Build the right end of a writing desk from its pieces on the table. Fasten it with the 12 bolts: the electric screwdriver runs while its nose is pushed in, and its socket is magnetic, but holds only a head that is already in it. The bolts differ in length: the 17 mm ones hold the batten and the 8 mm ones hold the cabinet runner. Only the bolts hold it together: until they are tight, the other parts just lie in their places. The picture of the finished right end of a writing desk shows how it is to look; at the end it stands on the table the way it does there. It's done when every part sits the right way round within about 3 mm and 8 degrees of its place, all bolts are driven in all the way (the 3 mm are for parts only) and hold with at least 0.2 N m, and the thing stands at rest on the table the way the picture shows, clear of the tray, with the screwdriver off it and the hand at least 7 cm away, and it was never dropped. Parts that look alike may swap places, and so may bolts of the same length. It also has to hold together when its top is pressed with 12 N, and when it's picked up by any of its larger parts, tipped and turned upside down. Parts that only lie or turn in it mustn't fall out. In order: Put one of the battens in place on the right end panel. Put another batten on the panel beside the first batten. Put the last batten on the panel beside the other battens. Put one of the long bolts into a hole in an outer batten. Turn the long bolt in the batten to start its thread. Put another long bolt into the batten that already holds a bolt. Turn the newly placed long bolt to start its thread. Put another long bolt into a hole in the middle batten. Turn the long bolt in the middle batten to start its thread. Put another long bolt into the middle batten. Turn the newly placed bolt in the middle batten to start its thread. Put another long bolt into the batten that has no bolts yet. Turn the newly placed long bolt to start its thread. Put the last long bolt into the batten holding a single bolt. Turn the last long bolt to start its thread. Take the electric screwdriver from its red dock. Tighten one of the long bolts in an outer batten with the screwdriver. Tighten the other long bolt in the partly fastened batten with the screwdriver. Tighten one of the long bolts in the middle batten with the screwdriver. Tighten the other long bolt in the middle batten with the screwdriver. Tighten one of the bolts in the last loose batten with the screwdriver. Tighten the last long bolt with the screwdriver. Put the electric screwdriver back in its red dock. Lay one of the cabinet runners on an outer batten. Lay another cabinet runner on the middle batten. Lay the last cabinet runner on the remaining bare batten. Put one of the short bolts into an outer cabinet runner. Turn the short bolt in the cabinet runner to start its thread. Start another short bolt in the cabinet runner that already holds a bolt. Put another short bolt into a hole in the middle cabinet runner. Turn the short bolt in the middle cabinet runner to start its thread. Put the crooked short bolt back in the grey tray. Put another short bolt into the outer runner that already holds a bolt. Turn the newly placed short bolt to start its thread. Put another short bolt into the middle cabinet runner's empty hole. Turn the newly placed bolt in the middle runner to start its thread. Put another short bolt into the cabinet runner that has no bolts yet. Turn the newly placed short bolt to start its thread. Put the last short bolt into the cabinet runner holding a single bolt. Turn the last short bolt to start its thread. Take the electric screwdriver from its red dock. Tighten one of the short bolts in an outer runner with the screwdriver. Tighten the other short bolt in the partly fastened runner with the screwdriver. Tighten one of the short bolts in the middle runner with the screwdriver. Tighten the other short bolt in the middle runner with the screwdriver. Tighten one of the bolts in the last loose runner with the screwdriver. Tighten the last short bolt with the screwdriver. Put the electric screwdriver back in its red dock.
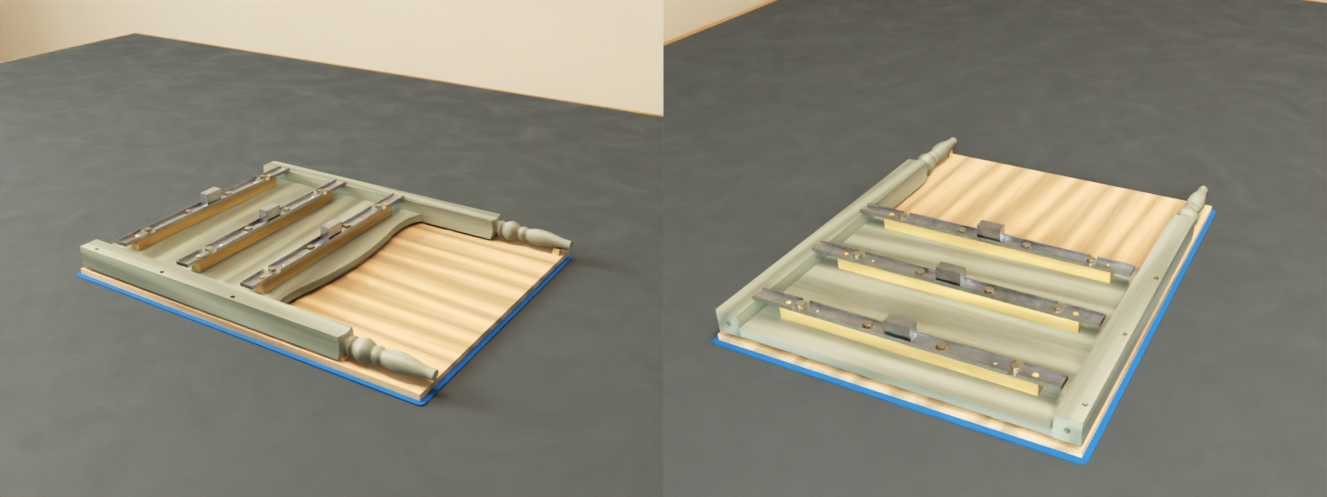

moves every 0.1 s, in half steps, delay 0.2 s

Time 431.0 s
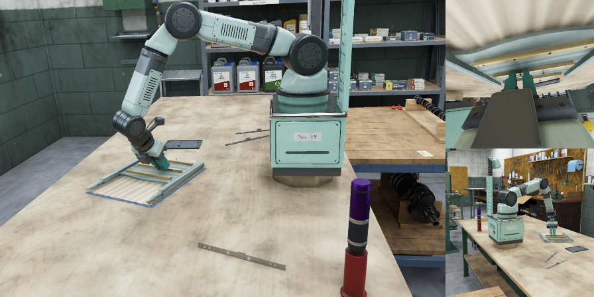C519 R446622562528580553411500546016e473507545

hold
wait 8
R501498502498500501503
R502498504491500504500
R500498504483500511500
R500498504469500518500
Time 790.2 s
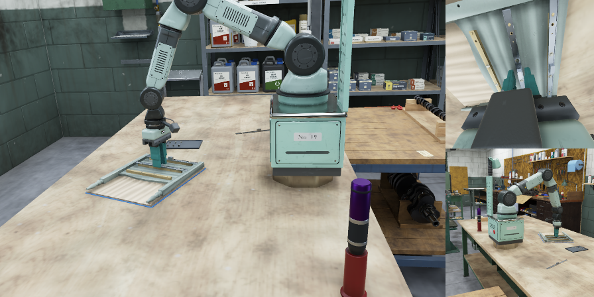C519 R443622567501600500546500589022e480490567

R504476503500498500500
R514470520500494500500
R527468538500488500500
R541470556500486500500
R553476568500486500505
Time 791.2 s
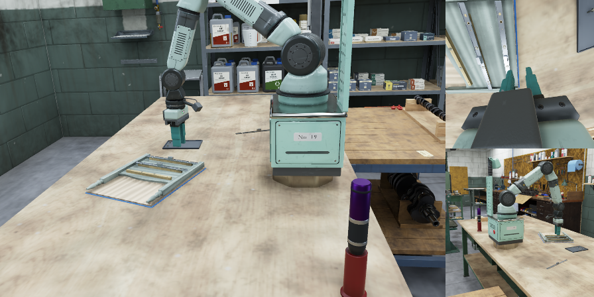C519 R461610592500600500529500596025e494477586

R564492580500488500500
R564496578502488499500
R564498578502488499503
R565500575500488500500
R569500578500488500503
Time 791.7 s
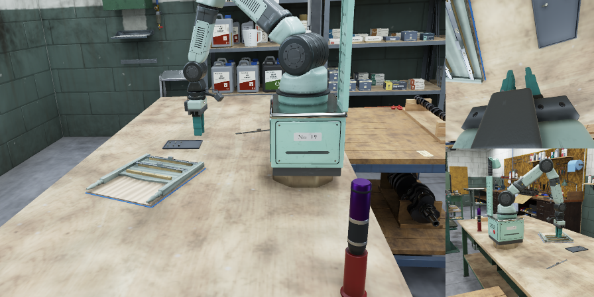C519 R477609613500600500518500598026e506475602

R569500573500488500500
R571500572499490498500
R569502573499490498500
R571506577502488499500
R568506576502488499504
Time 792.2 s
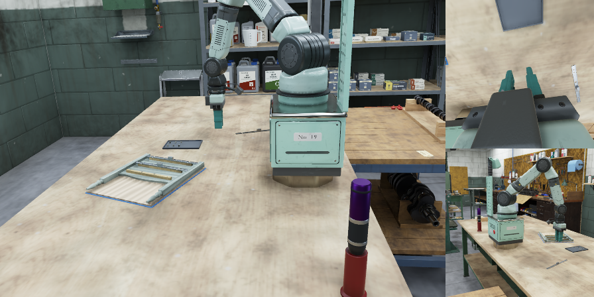C519 R496609634500600499507501600029e523475617

R571506577500488500500
R568508576500488500497
R570512575500488500500
R567514570500488500500
R565516564500488500500
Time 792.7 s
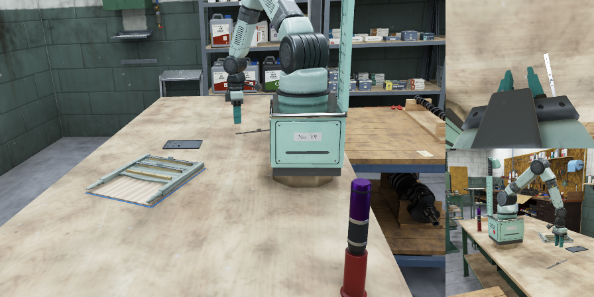C519 R516612656500600499494501600030e541480629

R558516556502488499500
R553518550503490501500
R544520541500490500500
R537520535500492500500
R526518525500494500500
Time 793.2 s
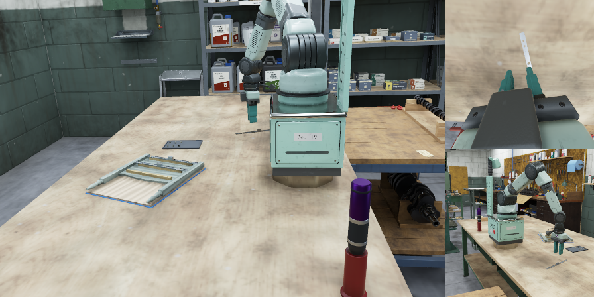C519 R530617670500600499484501599030e555487636

R520516519500494500500
R512514512e515516508
R506512508502496499500
R504512505
R502508504500498500500
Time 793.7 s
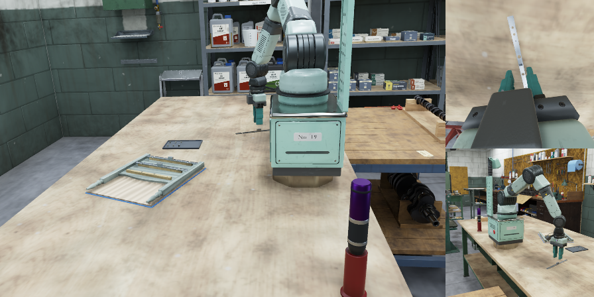C519 R534621674500600500480500598030e560493639

R501504502
hold
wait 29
R500502500500500500494
R500506500
R500510500
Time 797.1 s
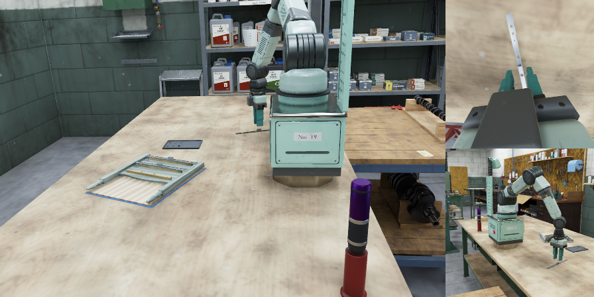C519 R534621674500600500479501598030e560494640

R501512502
R501512502500500500497
R500510500
R500510500
R500510500
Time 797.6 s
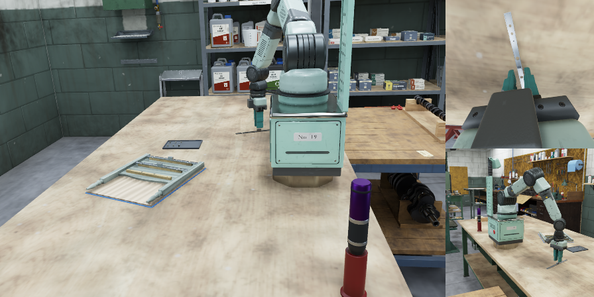C519 R534624674500600499479501598021e559496641

R500512500
R500512500
R500510500
R500506500
R503504501
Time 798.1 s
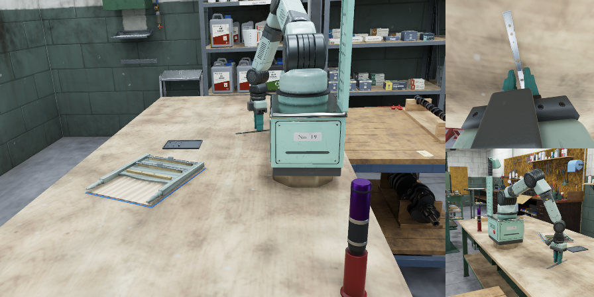C519 R534628674500600499479501598021e559498642

hold
hold
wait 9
R500500500500500500494
hold
hold
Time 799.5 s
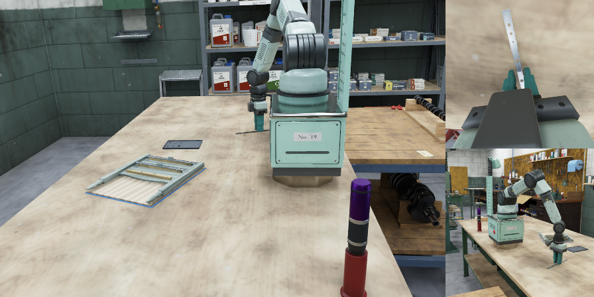C519 R535628675500600500479501598021e559499642

R500500500500500500495
hold
R500500500500500500497
hold
hold
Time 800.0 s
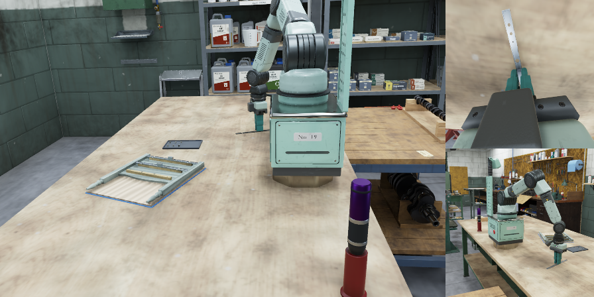C519 R535628675500600499479501598007e559499642

hold
R500500500500500500497
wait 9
R499492498
R497478499
R493464495500502500500
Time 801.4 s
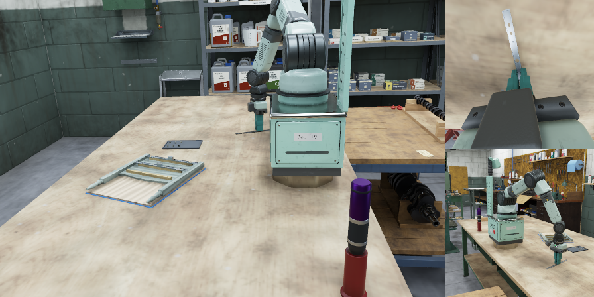C519 R535627674500600499479501598007e559498642

R484454486500506500500
R467452469500510500500
R451454455500512500500
R440460445500514500500
R434466438500514500500
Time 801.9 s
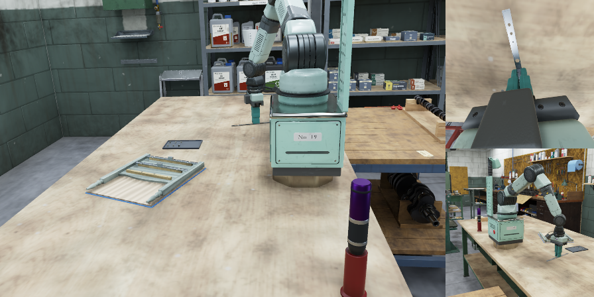C519 R528616668500600500486500599007e554487636

R430474434500512500500
R427480431500510500500
R430486429500510500500
R431486427500512500500
R430488425498512501500
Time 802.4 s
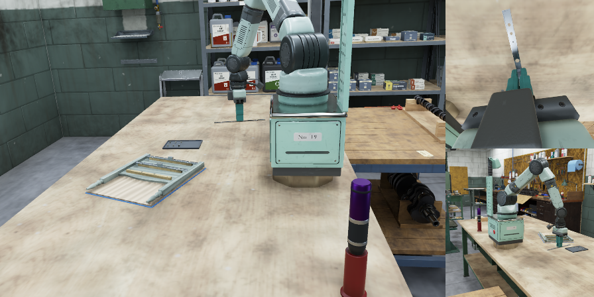C519 R510609650500600500497500600007e537477626

R432490424498510501500
R431492422500510500500
R435494425500510500500
R433494421500510500500
R434494423498510501500
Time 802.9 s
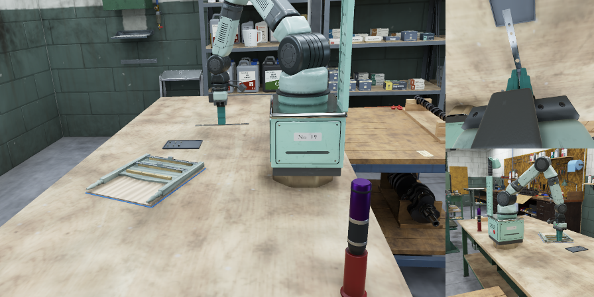C519 R492607629500600500507500600007e520473613

R436498422498510501500
R439500425500510500500
R435500421500510500500e450504448
R435500425500510500500
R436502422500510500500
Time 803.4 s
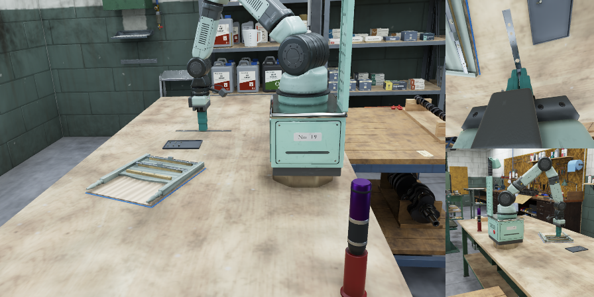C519 R475606608500600500517500599007e505472598

R437502422500510500500
R435504416498512501500
R436508418498512501500
R437512417500510500500
R440514418500510500500
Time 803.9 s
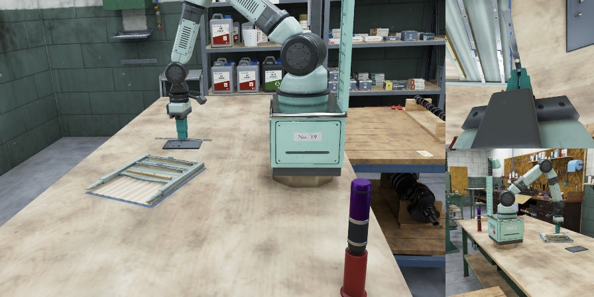C519 R457607586500600500527500596007e494475583

R443514419500510500500
R449514427500510500500
R453514432499510503500
R459516438499510503500
R467516447500510500500
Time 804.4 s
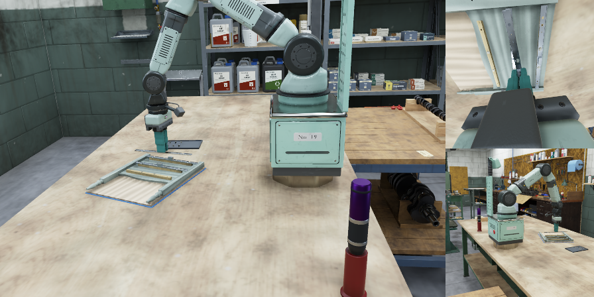C519 R443611565500600500536500593007e485482567

R472516456500508500500
R480518468500508500500
R484518477500506500500
R490516485500504500500
R493512490
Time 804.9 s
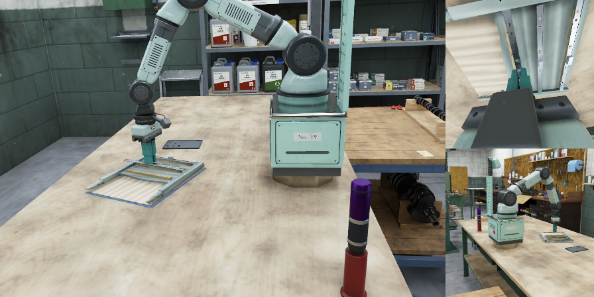C519 R437616555501600500544500590007e480488559

R497512495500502500500
R496510497500504500500
hold
hold
hold
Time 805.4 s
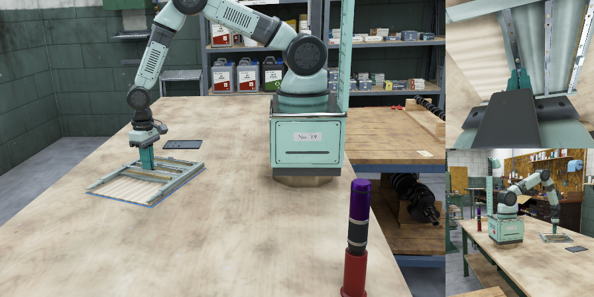C519 R435618553501600500546500589007e479491557

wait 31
R500502500
R500506500
R500508500
R500508500
R500506500
R502504499
R502504499
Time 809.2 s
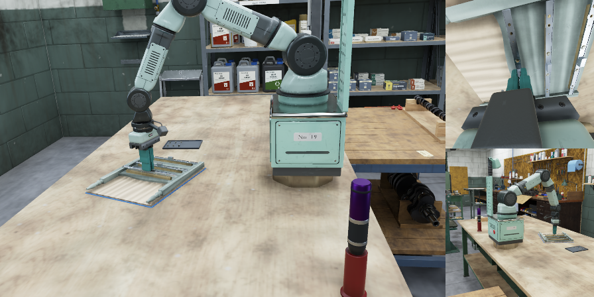C519 R435620553501600500546500589007e478492557

R500504500
R500504500
R500504500
hold
R500502500
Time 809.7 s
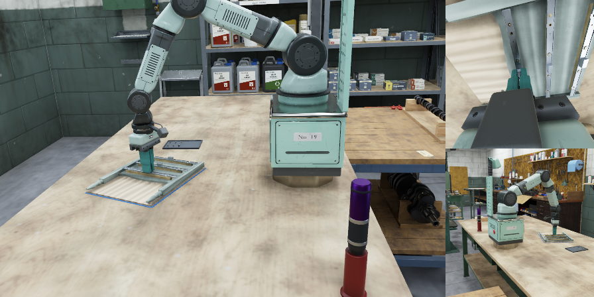C519 R436621553501600500546500589007e478493557

R500502500
R500504500
R500500500
hold
hold
hold
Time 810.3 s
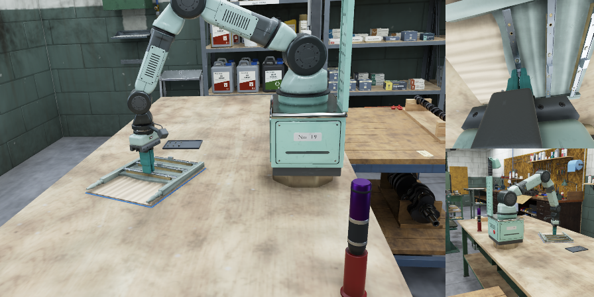C519 R435622553501600500546500589007e477493557

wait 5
R499500498
R498502496
R499502494
R502504495
R503502496
R504502498
R504502500
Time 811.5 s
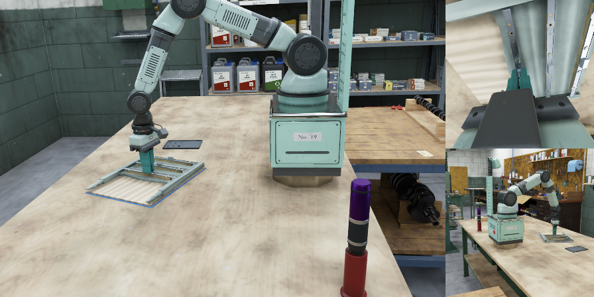C519 R435622553501600501546499589007e477493557

R504502503
R502502504
R500502504
R497502504
R496502502
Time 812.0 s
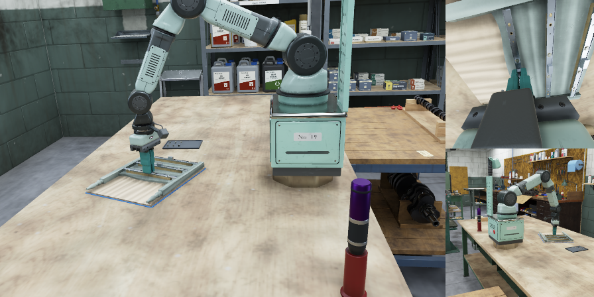C519 R435622553500600500546500589007e477493558

R497502499
R496502497
R499502498
hold
R500502500
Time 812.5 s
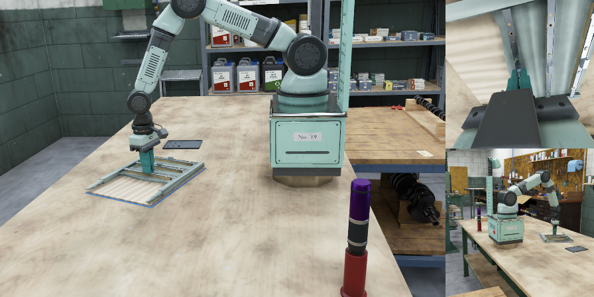C519 R435622553501600500546499589007e477493557

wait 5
Re500500482
hold
hold
R500502500500500500505
R502502499
R502502499500500500512
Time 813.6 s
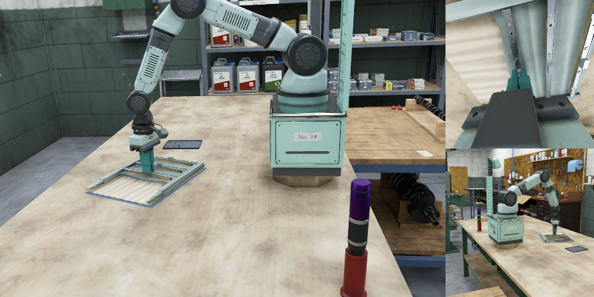C519 R435622553501600500546500589007e477493555

hold
R500498500500500500503
hold
hold
R498500501
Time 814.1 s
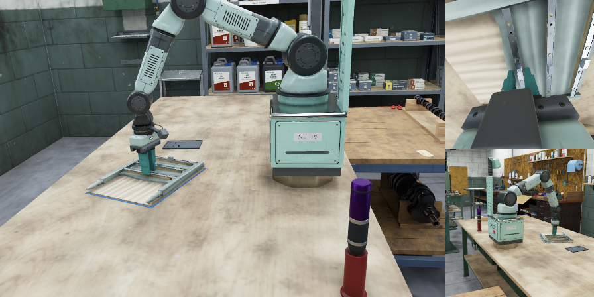C519 R436622553501600500546500589022e477493555

hold
hold
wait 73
R500496500
R501486502
R503474505501504502500
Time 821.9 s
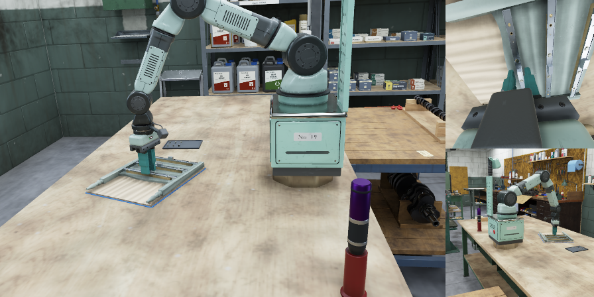C519 R435621553501600500545500589022e478493555

R503464516503512505500
R505460533504520507503
R512462561506526508500
R518470582507530510497
R520476595510532511500
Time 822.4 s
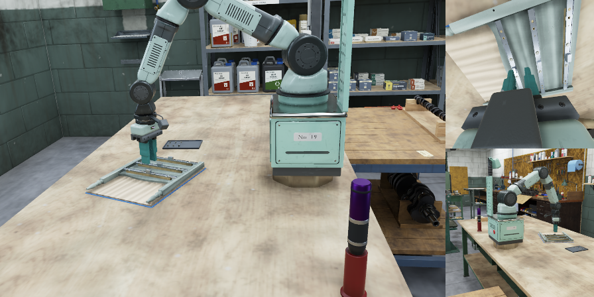C519 R437613561496600503557500582025e482485556

R519480599509532509500
R521486599509530509500
R520490601511528508495
R520494601510528506500
R519498604510530506500
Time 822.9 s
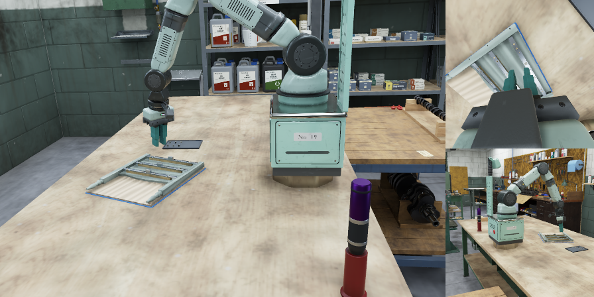C519 R442608590489598515580500561014e486479563

R518502600512530505500
R515504599512528505497
R517504603512528505500
R518508600511528504500
R520510597512528503500
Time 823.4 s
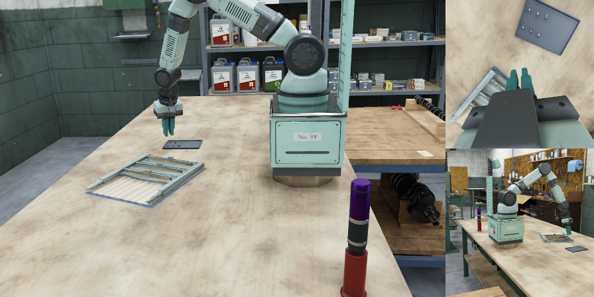C519 R446608614489596526592500540011e485482571

R518512587512526503500
R514514575511526504500
R513516567510524502500
R510516557510520502500
R509516547507516501500
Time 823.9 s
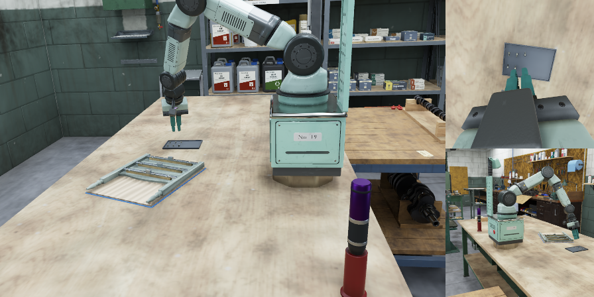C519 R450612637494593537599500516011e481491575

R508516534507514501500
R505516524506512499500
R503514514504510500500
R501510511503506501500
R500510504503504501500
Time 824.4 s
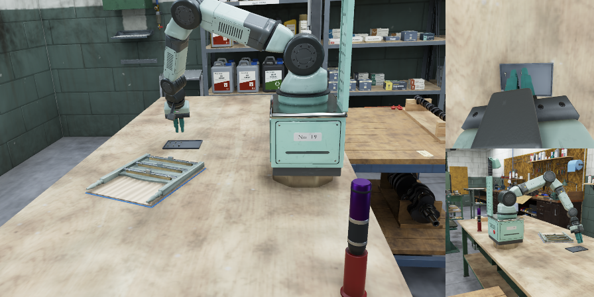C519 R452616646499590543600500502011e477499576

R500506500503504501500
R499504498
R500502500
hold
hold
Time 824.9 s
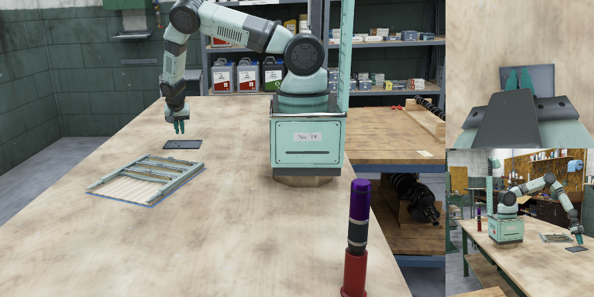C519 R452617646500590544600500500011e476501575

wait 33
R501502497502500499500
R499506494504500498500
R500510491511500499503
R501510493518502500500
R503510492521502498497
R502506495528502498495
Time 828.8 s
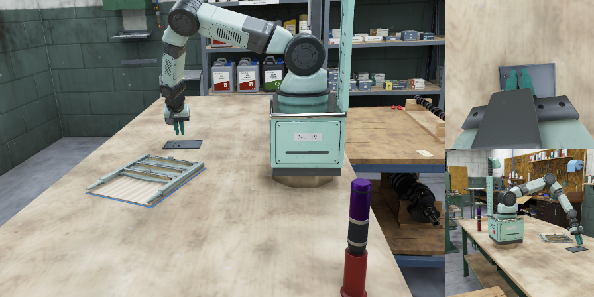C519 R452619645500587549600500500013e473506567

R501504497531502500500
R500504500531502500495
R500504500530502499500
R499504498528502498500
R499504498524502499497
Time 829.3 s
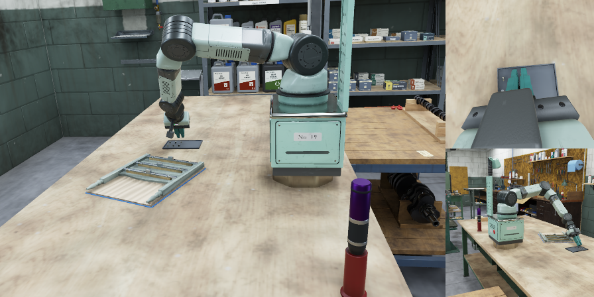C519 R452620644502570572600500498006e469526543

R500502500518502500500
R500502500515502499500
R499502498511500499500
R501504497507500501500
R501508497504500500500
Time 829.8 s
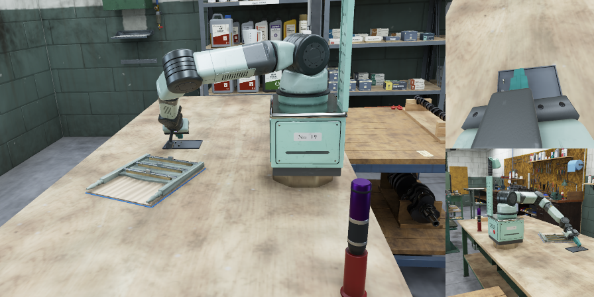C519 R452621644503558581600500496000e472543531

R501512497
R499508498
R500506500
hold
hold
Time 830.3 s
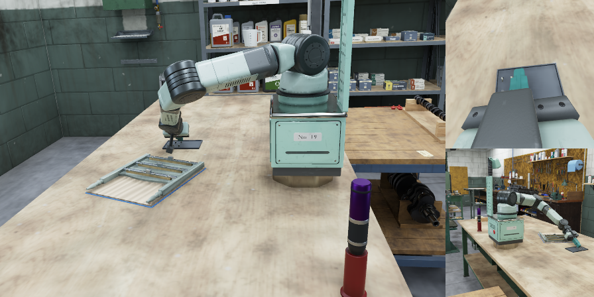C519 R452623643503556583600500496000e473547530

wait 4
R500502500
R501506502
R500508504
R499508503
R501506502
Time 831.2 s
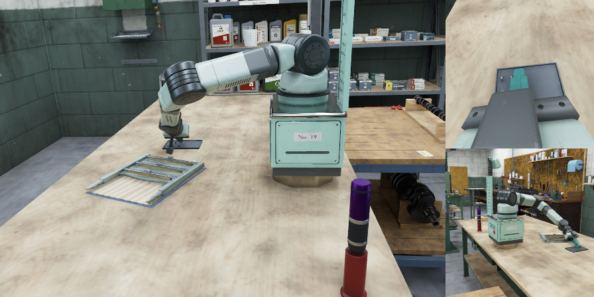C519 R452624644503556583600500496000e473548530

R501504502
R502502504
R500500504
hold
R499500503
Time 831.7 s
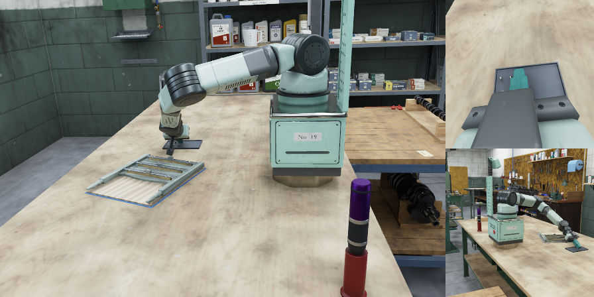C519 R452625645503556583600500496000e473549531

hold
hold
R500498500
hold
R500500500
